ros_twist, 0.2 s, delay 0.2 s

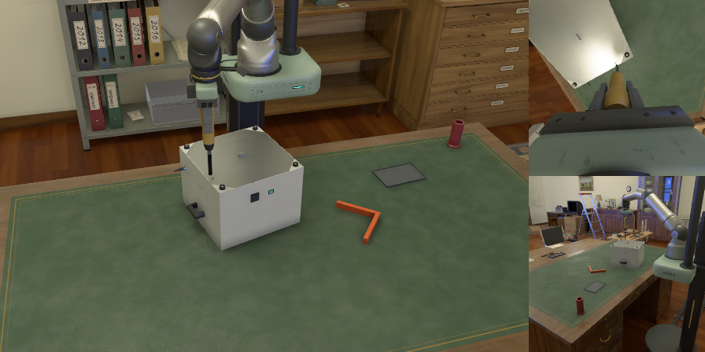R 635 -301 362, 0 0 -100, 98 -18 0, 34. Base. Camera 1849 -535 1065, -78 25 -57, 29 96 2

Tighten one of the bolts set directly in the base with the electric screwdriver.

twist: {linear: {x: 0.000, y: 0.000, z: 0.000}, angular: {x: -0.01, y: 0.01, z: 0.00}}
gripper: {position: 0.024}
cmd_vel: {linear: {x: 0.000, y: 0.000}, angular: {z: 0.00}}
